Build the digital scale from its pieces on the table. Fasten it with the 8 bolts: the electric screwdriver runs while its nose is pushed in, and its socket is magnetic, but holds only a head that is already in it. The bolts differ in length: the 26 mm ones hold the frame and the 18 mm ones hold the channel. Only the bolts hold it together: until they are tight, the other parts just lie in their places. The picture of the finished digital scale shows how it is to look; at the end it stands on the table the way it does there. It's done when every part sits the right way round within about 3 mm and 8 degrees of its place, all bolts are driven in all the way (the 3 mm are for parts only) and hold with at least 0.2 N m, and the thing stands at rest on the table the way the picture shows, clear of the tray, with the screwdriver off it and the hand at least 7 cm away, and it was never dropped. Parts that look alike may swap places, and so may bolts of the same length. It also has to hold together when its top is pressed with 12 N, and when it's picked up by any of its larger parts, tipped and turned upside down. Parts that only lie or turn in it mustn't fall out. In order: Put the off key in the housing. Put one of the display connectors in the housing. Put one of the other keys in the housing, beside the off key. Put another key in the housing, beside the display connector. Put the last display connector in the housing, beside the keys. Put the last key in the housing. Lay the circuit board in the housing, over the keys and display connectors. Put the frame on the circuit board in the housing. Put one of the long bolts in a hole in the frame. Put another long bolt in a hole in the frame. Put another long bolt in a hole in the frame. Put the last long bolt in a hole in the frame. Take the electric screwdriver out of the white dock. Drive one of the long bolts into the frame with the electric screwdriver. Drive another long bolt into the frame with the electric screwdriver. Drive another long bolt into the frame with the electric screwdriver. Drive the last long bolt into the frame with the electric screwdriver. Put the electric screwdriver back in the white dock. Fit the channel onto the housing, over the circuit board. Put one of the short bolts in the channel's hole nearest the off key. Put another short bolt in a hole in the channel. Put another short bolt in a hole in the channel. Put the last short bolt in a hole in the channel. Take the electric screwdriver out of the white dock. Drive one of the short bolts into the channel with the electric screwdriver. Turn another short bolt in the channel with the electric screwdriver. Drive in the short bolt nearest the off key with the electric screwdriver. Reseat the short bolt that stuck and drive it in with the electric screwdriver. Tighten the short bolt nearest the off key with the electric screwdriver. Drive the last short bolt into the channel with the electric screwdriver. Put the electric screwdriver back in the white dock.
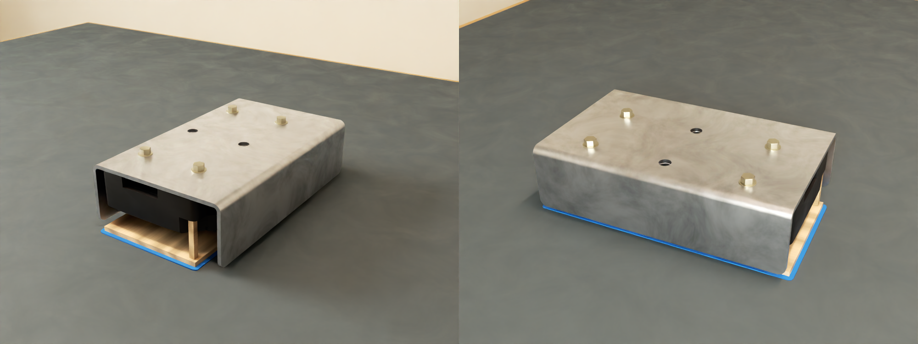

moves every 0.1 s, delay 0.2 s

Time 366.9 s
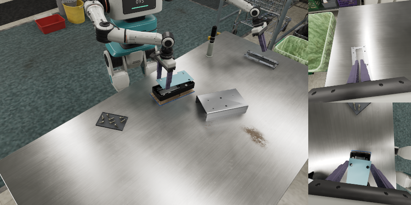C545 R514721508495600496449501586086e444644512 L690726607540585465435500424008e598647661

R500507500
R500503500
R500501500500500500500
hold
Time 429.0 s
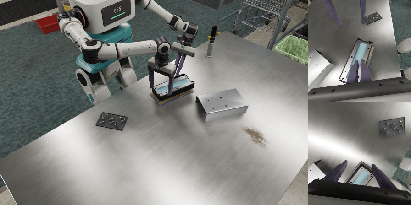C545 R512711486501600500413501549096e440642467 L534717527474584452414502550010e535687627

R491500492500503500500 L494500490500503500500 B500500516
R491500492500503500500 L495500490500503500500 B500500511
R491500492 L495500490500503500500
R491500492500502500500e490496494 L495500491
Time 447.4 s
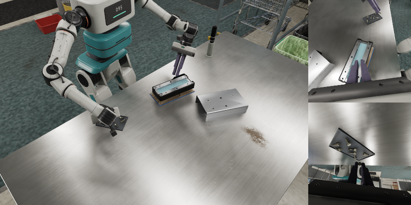C545 R437734466475568569408505462014e393664456 L533717525473584453414501552010e533686625

R532491524494491477500
R538490527493489473500
R541489528491488472500
R542489527490487472500
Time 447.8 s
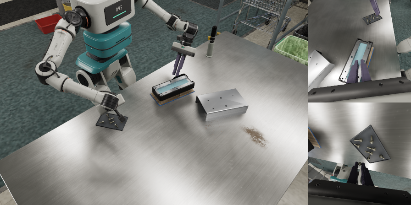C545 R450731477491579560420530448014e386661456 L533717525473584453414501552010e533686625

R544489527488486473500
R545490527486486475500
R545489527484486476500e510500498
R544487527483485477500
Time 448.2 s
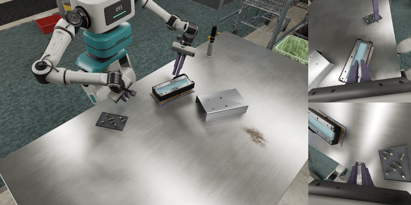C545 R470726489514588545450545426014e386661456 L533717525473584453414501552010e533686625

R542486528482484478500
R542486528481485479500
R540487526480486481500
R536490524481487484500
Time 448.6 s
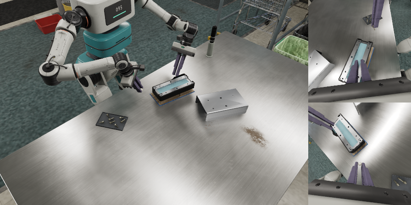C545 R489720501536590525484533407014e395663455 L533717525473584453414501552010e533686625

R529498519484490488500
R521506514488493491500
R512512508493496494500
R505514503497498497500
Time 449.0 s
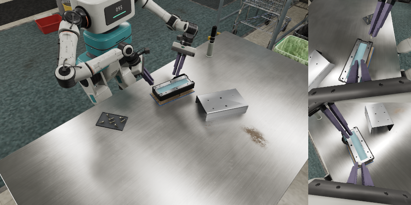C545 R502719510550586511504510401014e409668458 L533717525473584453414501552010e533686625

R501511500
R500507500
R500504500
R500502500
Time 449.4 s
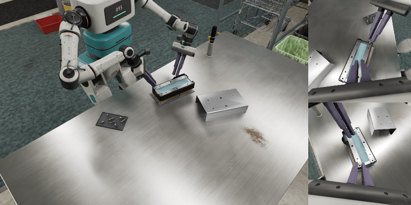C545 R503724511552585509506507400014e409671459 L533717525473584453414501552010e533686625

hold
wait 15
R500501500
R500502499
R500503499
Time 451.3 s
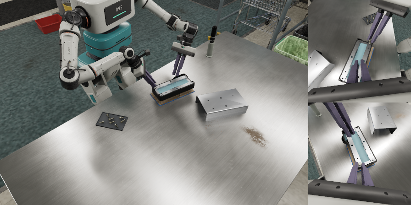C545 R503724511552585509506507400014e409671459 L533717525473584453414501552010e533686625

R499503500
R500503500
R500502500
R500502500
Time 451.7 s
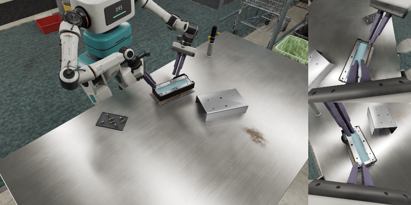C545 R503725511552585509506507400014e409672459 L533717525473584453414501552010e533686625

hold
hold
hold
hold
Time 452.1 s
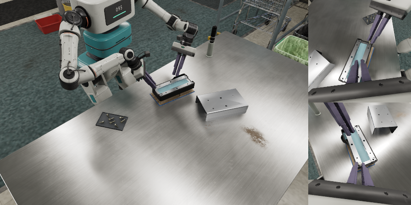C545 R503726511552585509506507400014e409672459 L533717525473584453414501552010e533686625

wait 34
R500502500
R500504500500500500514
R500503500500500500509
hold
hold
hold
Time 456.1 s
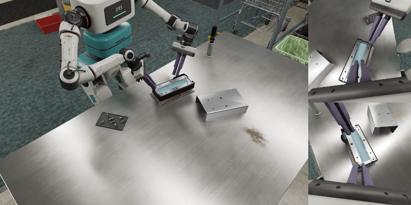C545 R503727511552585509506507400020e408672459 L533717525473584453414501552010e533686625

hold
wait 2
R500499500
R499496500
R498492500
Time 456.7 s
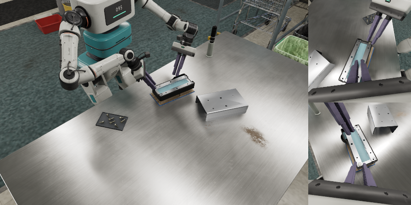C545 R503727511552585509506507400023e408672459 L533717525473584453414501552010e533686625

R496486500
R494480498501501500500
R492476495502503500500
R488476492506507500500
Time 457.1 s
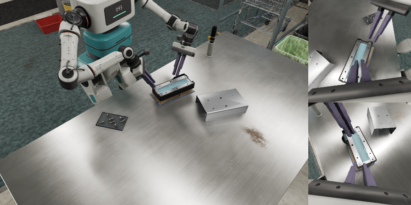C545 R502721510552585509505508400023e407669458 L533717525473584453414501552010e533686625

R482482488511512500500
R477491483516518501500
R472502477521524502500
R469510474525528503500
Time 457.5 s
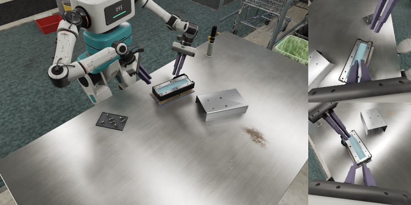C545 R494713505554583513486524404023e395664456 L533717525473584453414501552010e533686625

R467513473526530503500
R466513472526530504500
R466513472527529505500
R467513472528529506504
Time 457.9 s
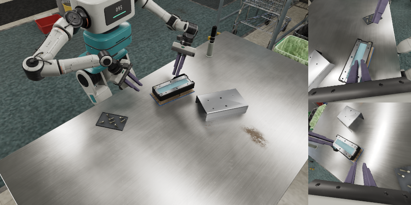C545 R479718493557580520447554435023e369654459 L533717525473584453414501552010e533686625

R466514472528528506500
R466513471527528507500
R465513472528528508500
R466513473529527508500
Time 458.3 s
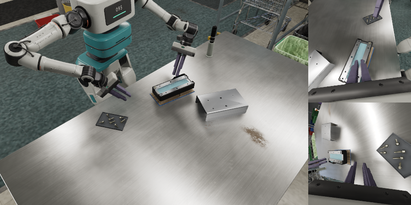C545 R464724480560575527424564491027e356641465 L533717525473584453414501552010e533686625

R467513472529527509500
R467513473529526510500
R468514474529525511500
R471513475528524511503
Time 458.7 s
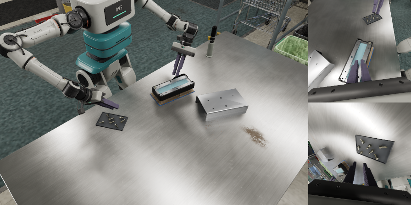C545 R449730468562570534424544548027e353636468 L533717525473584453414501552010e533686625

R474511479524521509500
R478509483519516508500
R485506487514511506500
R491503492508507504494
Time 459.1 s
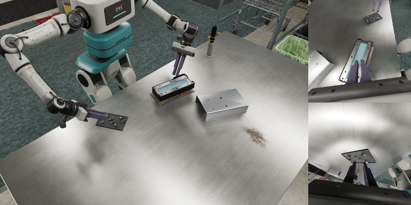C545 R437735458564566539441509580030e354638467 L533717525473584453414501552010e533686625

R496502497503503502500
hold
R500500500500500500504
hold
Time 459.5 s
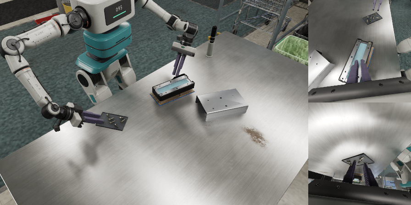C545 R435736456564565540447501584030e354639467 L533717525473584453414501552010e533686625

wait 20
R501501501
R504504503
R508508505
R511512507500501500500
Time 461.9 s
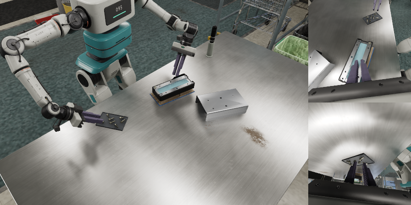C545 R435736456564565540447501585024e354640466 L533717525473584453414501552010e533686625

R513513508
R511510507
R508507505
R505504503
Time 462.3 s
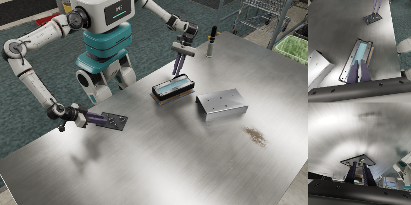C545 R440741459565565540447501585024e356643465 L533717525473584453414501552010e533686625

R503501502
R504500502
R505500502
R506500503
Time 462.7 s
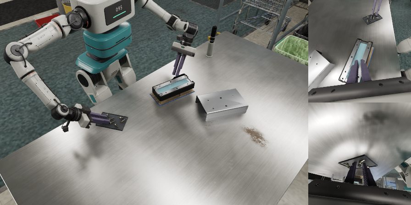C545 R442742461565565540447501585024e357644465 L533717525473584453414501552010e533686625

R506500504
R506500504
R505500503
R504500502
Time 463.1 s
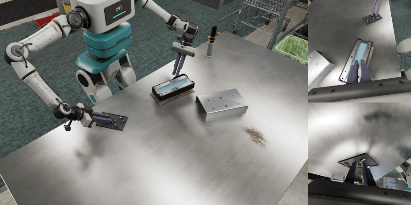C545 R445743462565565540447501585024e357645464 L533717525473584453414501552010e533686625

R502500501500500500484
hold
hold
hold
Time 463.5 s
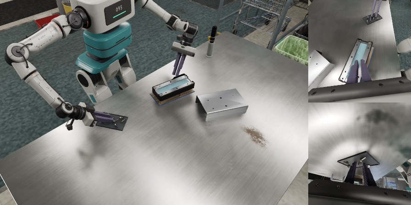C545 R446743463565565539447501585024e358646464 L533717525473584453414501552010e533686625

R500500500
hold
hold
hold
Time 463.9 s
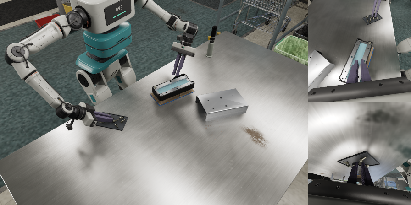C545 R446743463565565539447501585013e358646464 L533717525473584453414501552010e533686625

R500499500
R500493500
R500486500
R500483500
R500484500
R500490501
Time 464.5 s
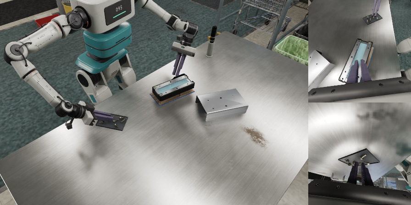C545 R446738463565565539447501585013e356642465 L533717525473584453414501552010e533686625

hold
hold
hold
Re502497498
